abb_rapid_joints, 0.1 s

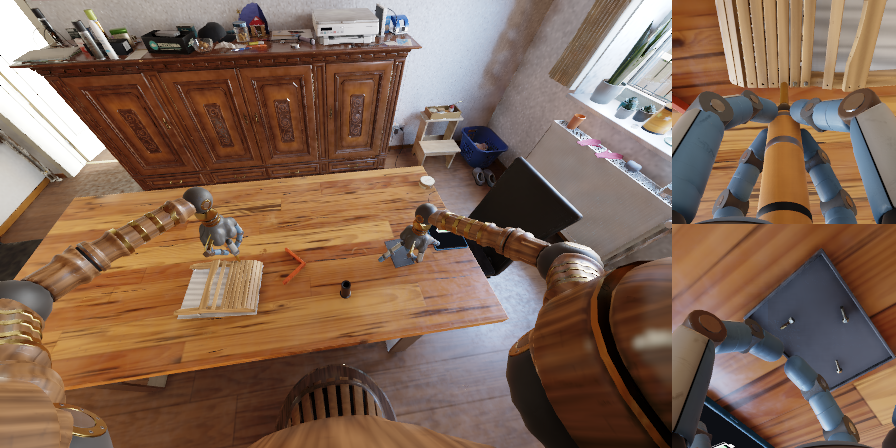R joints 64 62 -113 81 63 -66 20, 627 -432 34, 0 -1 -100, 99 16 0, 9, tips 0 -14 163, 146 0 158, 0 14 163, -145 0 159. L joints 58 68 -102 93 66 -79 -11, 673 334 179, 1 -1 -100, -64 77 -1, 24, tips 0 22 177, 21 0 177, -1 -22 178, -23 0 178. Torso joints 513. Base. Camera 111 -12 991, 61 -9 -79, -14 -99 0
T_ROB_R: MoveAbsJ [64.1,62.1,-113.1,81.1,62.7,-65.8,20.0], vmax, fine, tool0;
T_ROB_R: g_MoveTo 9.1;
T_ROB_R: Set_thumb [0.0,-14.3,162.7];
T_ROB_R: Set_index [145.7,0.0,157.5];
T_ROB_R: Set_middle [0.3,14.4,162.9];
T_ROB_R: Set_ring [-144.6,-0.1,158.9];
T_ROB_L: MoveAbsJ [57.9,67.5,-102.2,93.4,66.3,-79.3,-10.6], vmax, fine, tool0;
T_ROB_L: g_MoveTo 24.4;
T_ROB_L: Set_thumb [0.0,21.6,177.0];
T_ROB_L: Set_index [21.2,-0.3,177.3];
T_ROB_L: Set_middle [-0.6,-22.4,178.0];
T_ROB_L: Set_ring [-22.9,0.4,177.5];
Set_torso [513.3];
Set_base [0.0,0.0,0.0];

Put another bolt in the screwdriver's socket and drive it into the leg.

T_ROB_R: MoveAbsJ [64.0,62.2,-113.0,81.1,62.8,-65.9,20.1], vmax, fine, tool0;
T_ROB_R: g_MoveTo 9.4;
T_ROB_R: Set_thumb [0.0,-14.4,162.9];
T_ROB_R: Set_index [145.9,0.0,157.4];
T_ROB_R: Set_middle [0.3,14.8,163.3];
T_ROB_R: Set_ring [-146.5,-0.2,157.6];
T_ROB_L: MoveAbsJ [57.6,67.4,-102.6,92.8,66.3,-79.0,-10.7], vmax, fine, tool0;
T_ROB_L: g_MoveTo 9.9;
T_ROB_L: Set_thumb [0.0,11.9,171.8];
T_ROB_L: Set_index [5.8,-0.3,169.2];
T_ROB_L: Set_middle [-0.3,-4.7,168.6];
T_ROB_L: Set_ring [-7.1,0.2,169.1];
Set_torso [512.3];
Set_base [0.0,-0.1,0.0];
